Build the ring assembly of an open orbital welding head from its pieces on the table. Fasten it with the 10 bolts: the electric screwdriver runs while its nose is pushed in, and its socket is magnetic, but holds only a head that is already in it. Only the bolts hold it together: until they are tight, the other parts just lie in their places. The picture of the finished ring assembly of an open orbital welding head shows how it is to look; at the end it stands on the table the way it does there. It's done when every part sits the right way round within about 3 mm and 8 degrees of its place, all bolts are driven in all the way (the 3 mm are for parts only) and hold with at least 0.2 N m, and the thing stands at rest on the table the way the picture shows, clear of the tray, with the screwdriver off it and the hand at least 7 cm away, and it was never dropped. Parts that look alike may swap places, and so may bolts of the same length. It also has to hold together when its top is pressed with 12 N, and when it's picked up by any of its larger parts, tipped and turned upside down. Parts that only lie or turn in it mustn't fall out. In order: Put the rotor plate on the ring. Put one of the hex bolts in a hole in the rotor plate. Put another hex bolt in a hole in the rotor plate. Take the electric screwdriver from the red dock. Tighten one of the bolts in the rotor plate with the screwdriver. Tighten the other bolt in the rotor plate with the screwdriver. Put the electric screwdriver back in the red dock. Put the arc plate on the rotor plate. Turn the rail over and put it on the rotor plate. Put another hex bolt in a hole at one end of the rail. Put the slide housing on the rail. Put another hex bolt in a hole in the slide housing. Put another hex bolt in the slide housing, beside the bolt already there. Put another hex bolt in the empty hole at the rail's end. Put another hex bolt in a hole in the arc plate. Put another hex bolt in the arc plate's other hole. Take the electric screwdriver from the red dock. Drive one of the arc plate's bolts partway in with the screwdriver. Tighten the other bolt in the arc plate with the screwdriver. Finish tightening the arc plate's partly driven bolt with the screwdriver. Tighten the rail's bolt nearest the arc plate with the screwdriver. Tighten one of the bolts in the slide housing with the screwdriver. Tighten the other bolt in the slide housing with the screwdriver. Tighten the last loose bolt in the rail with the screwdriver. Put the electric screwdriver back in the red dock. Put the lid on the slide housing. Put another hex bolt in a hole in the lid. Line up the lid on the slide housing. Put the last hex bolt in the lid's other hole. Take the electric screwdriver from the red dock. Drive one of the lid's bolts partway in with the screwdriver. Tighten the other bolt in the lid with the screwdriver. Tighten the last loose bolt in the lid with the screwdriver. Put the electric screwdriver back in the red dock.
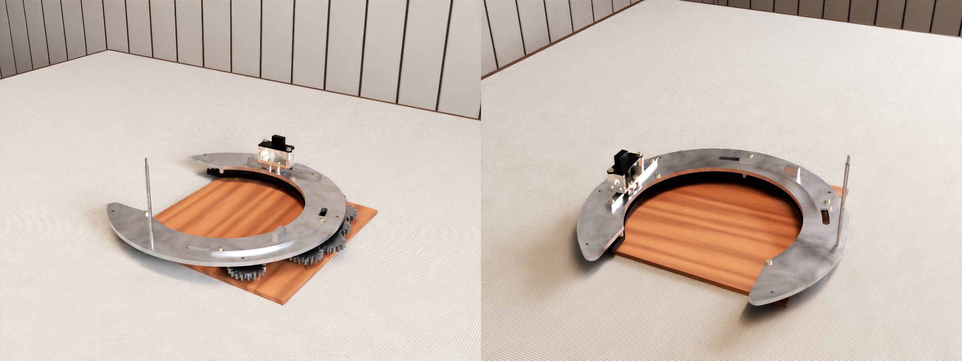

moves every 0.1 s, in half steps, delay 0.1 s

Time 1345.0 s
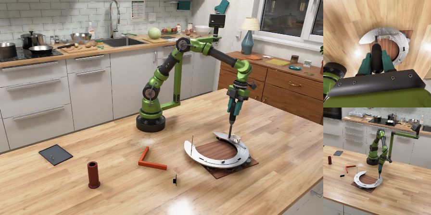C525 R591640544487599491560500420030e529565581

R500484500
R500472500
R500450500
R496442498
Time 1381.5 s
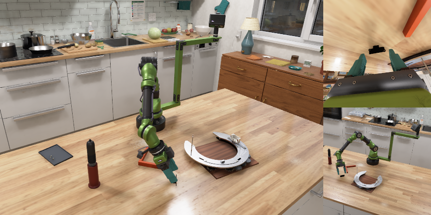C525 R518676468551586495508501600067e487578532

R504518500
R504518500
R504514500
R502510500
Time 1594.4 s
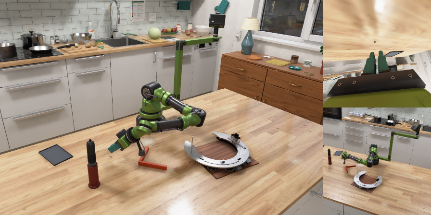C525 R445673508430566529462500407012e547644540

R498520502504524506500
R496520504502516504500e485502485
R494518504
R496510502
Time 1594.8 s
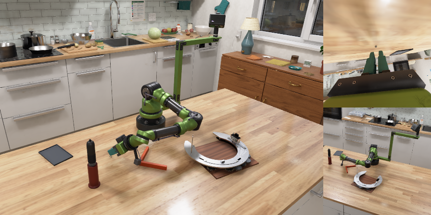C525 R444677509433561541447499415012e542647536

hold
Re500490498
hold
hold
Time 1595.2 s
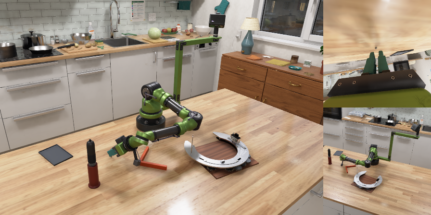C525 R444678509433562541448500415012e542647535

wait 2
Re500486496
Re505450492
Re505410486
Re497404488
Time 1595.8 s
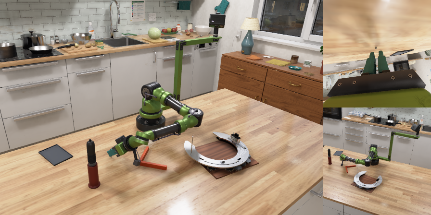C525 R444678509433562541448500415012e543642535

R500500500500500500500e489410489
Re481414488
Re475416490
Re469420492
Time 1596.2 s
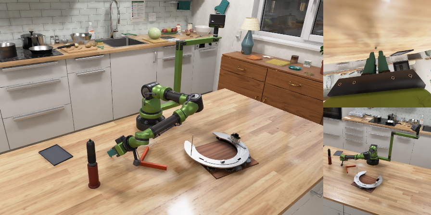C525 R444678509433562541448500415012e541622532

Re465426491
Re458432493
Re454436492
Re450440494
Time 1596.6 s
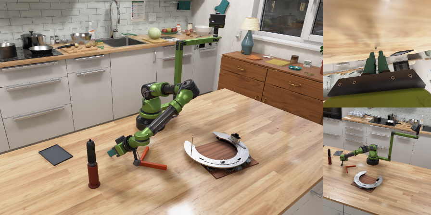C525 R444678509433562541448500415012e533605531

Re446444494
Re444450496
Re442456496
Re440460497
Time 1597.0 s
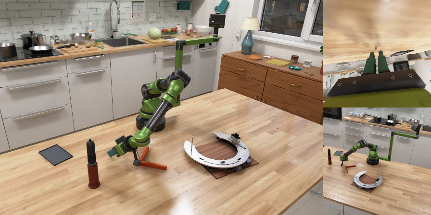C525 R444678509433562541448500415012e521592530

Re436464497
R500500500e446474498
hold
hold
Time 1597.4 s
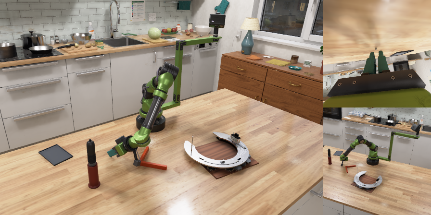C525 R444678509433562541448500415012e508585530

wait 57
R498502500
R496508502500496500500
R496512504500494500500
R496514504500494500500
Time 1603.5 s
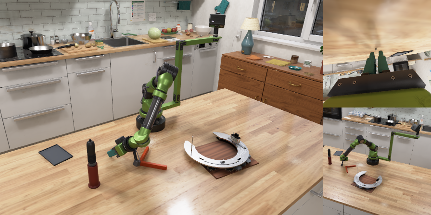C525 R444679509433562540449500414012e508585529

R496512502500494500500
R498506502
R498502500500498500500
R498502500
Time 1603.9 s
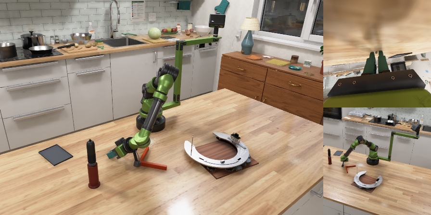C525 R443682510431562537452500412012e509586529

R500502500500500500488
hold
hold
hold
hold
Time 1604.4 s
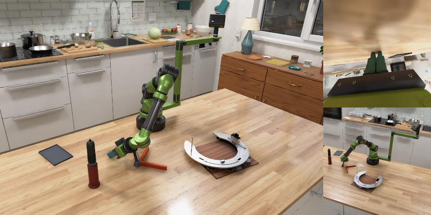C525 R443682510431562537452500412006e509586529

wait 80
R502496500
R506484498
R512466495500498498500
R520446496498494494500
